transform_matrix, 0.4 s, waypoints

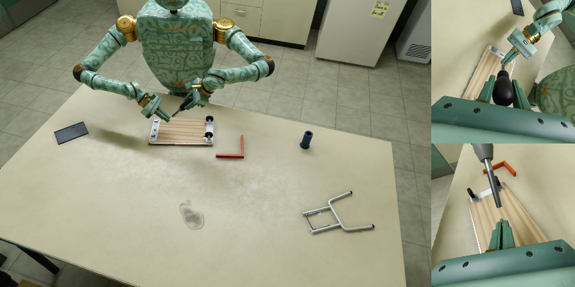R 474 -19 852, 20 74 -65, 97 -26 0, 2. L 506 90 986, -16 -61 -78, -94 -15 31, 34. Base. Camera 1477 246 1854, -65 -2 -76, -4 100 1
right matrix: 0.169 0.965 0.199 0.474 0.623 -0.261 0.737 -0.019 0.764 -0.001 -0.646 0.852; gripper: 0.002
left matrix: 0.307 -0.938 -0.159 0.506 -0.777 -0.151 -0.611 0.090 0.550 0.311 -0.775 0.986; gripper: 0.034
base: 0.000 0.000 0.000

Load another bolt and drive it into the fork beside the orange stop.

right matrix: 0.169 0.965 0.200 0.473 0.622 -0.262 0.738 -0.019 0.764 0.000 -0.645 0.852; gripper: 0.005
left matrix: 0.307 -0.938 -0.159 0.505 -0.776 -0.150 -0.613 0.088 0.551 0.312 -0.774 0.984; gripper: 0.024
